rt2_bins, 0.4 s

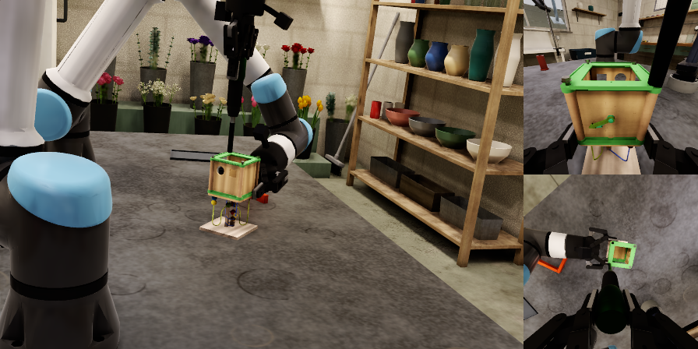R 379 19 319, -5 -2 -100, -57 -82 4, 35. L 398 -10 82, -66 -70 -26, -73 69 1, 74. Camera 67 -1169 439, 30 92 -26, 95 -28 10

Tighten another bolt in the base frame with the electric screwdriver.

0 128 128 128 128 128 128 178 128 128 128 128 128 128 62
